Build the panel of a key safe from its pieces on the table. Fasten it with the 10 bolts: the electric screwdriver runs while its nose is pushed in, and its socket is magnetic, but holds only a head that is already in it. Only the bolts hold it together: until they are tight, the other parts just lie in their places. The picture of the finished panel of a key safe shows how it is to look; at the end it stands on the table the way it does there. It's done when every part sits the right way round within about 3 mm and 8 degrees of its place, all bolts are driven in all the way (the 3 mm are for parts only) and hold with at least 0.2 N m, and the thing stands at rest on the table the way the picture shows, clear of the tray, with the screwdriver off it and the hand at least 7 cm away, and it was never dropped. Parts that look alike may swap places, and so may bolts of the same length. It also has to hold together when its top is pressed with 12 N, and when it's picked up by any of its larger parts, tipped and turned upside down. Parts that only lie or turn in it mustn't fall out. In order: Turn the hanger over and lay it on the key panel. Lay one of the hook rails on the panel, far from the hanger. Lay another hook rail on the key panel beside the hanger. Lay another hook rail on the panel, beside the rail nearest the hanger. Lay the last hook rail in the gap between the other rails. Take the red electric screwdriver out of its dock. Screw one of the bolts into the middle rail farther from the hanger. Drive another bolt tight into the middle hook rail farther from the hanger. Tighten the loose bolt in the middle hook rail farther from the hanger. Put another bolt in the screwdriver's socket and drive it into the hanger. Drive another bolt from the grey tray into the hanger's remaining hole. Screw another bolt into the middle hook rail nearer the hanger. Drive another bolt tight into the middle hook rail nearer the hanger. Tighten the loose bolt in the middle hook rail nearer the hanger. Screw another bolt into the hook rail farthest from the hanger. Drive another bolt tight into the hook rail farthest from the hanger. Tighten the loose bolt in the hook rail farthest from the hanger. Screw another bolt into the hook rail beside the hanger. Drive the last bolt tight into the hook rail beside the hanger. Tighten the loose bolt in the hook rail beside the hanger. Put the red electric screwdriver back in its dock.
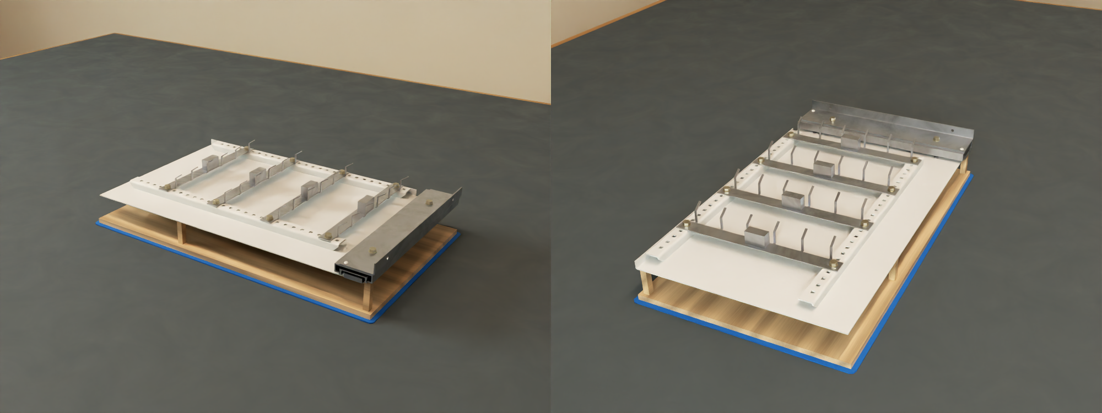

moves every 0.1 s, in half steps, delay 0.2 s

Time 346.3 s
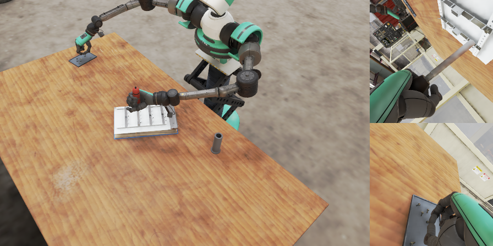C547 R357766633492600499419493442000t518539606i520552608m506544566r490541559l479540553e453699687 L445727480419512443555484418000t535437603i520463568m506464569r491468564l478470562e579697496

R551502469507442504500 L500492535516496491500
R558504465508438506500 L500504552526492487500r498490490
R561502465507436507500 L498512565532490484500
R559504464505436506500 L496518575536490483500
R556504464504436507500 L496522578537490484500
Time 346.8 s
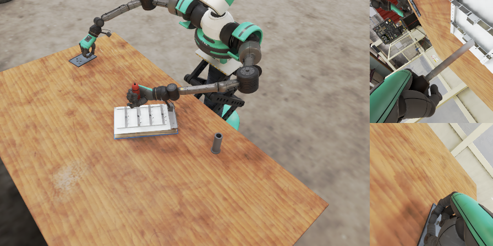C547 R366767628489599500443494418000t518539606i520552608m506544566r490541559l479540553e454700689 L445726484421520442556488418000t535437603i520463568m506464569r491468564l478470562e578690496

R559504464504436507500 L496524581540490484500r499490490
R561504465503436509500 L497526579540490487500
R559502467501436510500e495498491 L493524580541490492500
R558504468501436510500 L490530577540490493500
R558502465500436508500 L483530576537492496500
